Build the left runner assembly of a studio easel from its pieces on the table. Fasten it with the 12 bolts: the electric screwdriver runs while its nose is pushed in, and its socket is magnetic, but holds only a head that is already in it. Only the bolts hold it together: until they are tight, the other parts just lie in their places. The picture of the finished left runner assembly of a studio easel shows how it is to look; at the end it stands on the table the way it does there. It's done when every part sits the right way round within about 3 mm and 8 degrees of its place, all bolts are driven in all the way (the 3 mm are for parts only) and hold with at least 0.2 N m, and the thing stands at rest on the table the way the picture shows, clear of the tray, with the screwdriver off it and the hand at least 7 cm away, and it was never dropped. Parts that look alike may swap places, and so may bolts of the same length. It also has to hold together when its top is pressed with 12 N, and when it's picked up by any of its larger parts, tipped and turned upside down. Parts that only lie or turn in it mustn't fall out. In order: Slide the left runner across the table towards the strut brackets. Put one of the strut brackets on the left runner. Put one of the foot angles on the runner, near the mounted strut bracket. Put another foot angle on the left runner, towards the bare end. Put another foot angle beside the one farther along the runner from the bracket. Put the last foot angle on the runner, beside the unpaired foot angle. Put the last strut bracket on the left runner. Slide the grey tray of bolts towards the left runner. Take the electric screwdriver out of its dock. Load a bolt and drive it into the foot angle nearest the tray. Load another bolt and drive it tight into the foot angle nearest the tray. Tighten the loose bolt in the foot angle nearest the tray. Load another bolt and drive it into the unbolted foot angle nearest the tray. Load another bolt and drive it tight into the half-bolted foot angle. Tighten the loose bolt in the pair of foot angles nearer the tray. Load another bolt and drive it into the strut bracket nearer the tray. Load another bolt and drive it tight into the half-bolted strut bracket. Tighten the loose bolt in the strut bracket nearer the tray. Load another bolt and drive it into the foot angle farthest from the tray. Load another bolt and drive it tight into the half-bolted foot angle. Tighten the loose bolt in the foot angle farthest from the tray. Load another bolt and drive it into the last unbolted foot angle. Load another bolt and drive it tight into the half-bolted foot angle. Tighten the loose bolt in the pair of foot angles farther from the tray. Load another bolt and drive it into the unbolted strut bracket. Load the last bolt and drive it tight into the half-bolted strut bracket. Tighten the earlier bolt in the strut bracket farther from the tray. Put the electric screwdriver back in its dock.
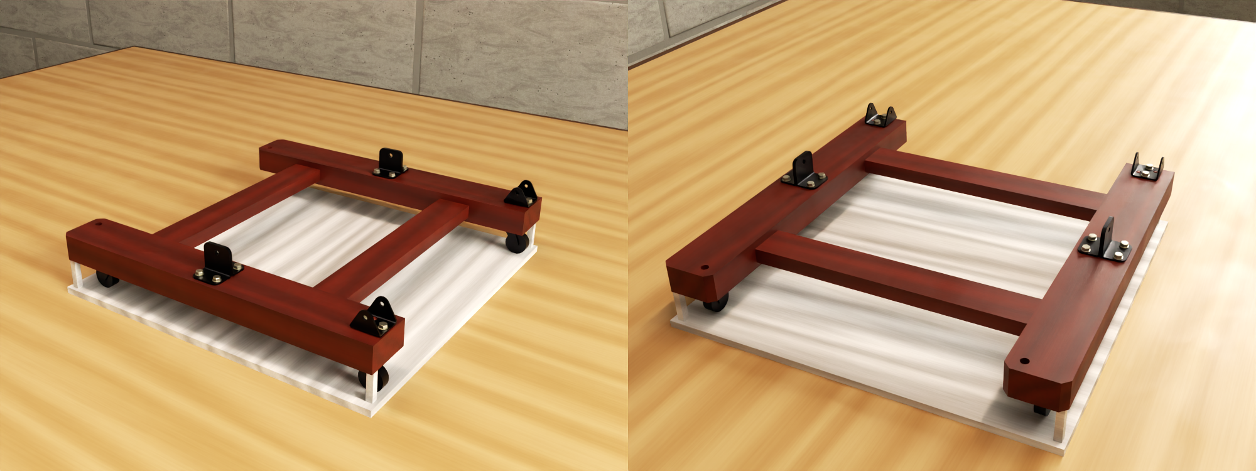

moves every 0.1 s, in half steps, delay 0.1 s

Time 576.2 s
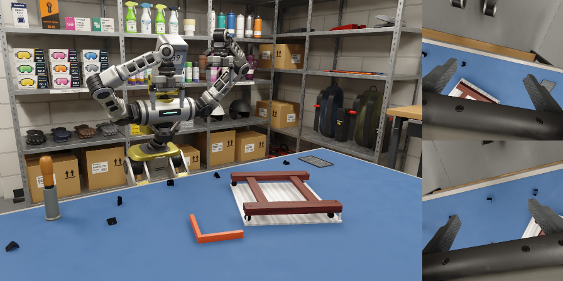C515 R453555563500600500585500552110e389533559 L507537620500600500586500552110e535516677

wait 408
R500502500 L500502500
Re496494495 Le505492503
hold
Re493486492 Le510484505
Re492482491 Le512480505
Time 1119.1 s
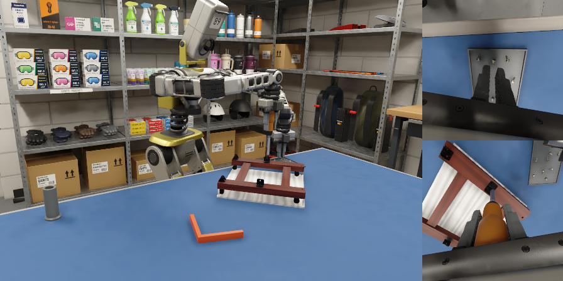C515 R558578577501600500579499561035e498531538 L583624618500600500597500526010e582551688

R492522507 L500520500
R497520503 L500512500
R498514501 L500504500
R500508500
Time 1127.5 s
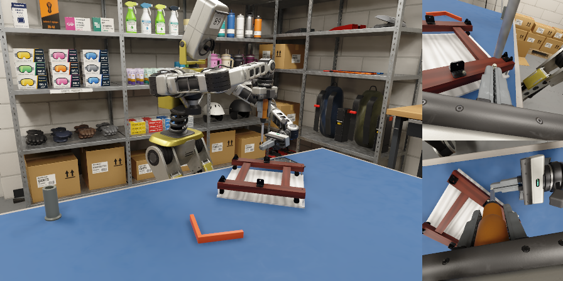C515 R554568593500600500579500561035e502525544 L553604593423522441439500579001e574571691

hold
hold
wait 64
R500502500
R497508500
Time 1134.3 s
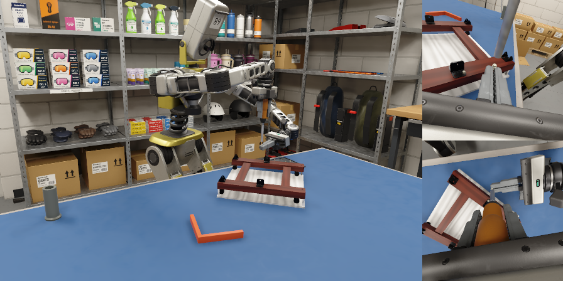C515 R554568593500600500579499561035e502525544 L553604593422522441439500580001e574571691

R496512498
R497514500
R497514500
R498510501 L500498500
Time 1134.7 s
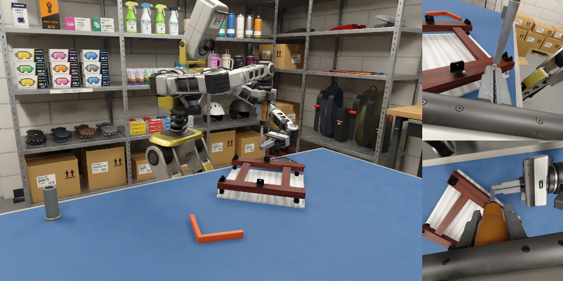C515 R553571593500600500579500561035e502527543 L553604593422522441439500580001e574571691

R500506500
R500504500
R500506500
R500506500
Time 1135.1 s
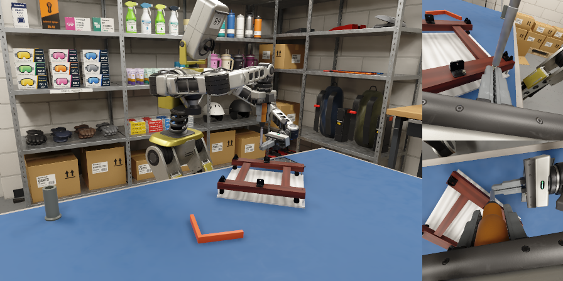C515 R553573593500600500579500561035e502528543 L553604593423523441439500580001e574571691

R500506500
R500508500
hold
R500508500
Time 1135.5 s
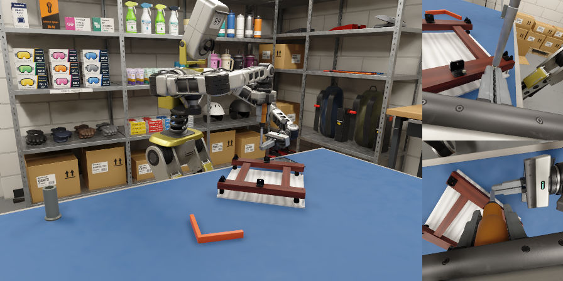C515 R553573593500600500579500561035e502528543 L553604593423523441439500580001e574571691

R500510500
R500510500
R499510498
R499510498
